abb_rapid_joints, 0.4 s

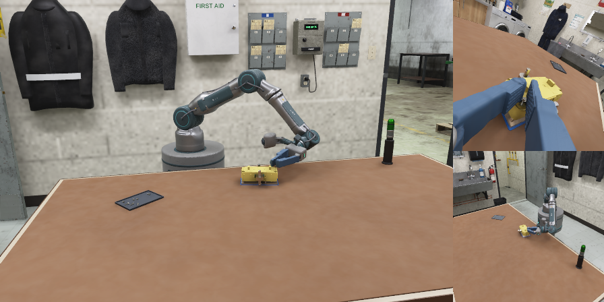R joints -84 56 82 -69 94 -47, 319 535 74, 89 -41 -19, -39 -91 14, 6. Torso joints 17. Base. Camera 1722 885 550, -89 -36 -28, -36 93 -2
MoveAbsJ [-84.2,55.8,82.4,-68.5,93.5,-47.1], vmax, fine, tool0;
g_MoveTo 5.9;
Set_torso [16.9];
Set_base [0.0,0.0,0.0];

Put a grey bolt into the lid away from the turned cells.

MoveAbsJ [-84.1,55.7,82.8,-68.5,93.4,-46.8], vmax, fine, tool0;
g_MoveTo 0.0;
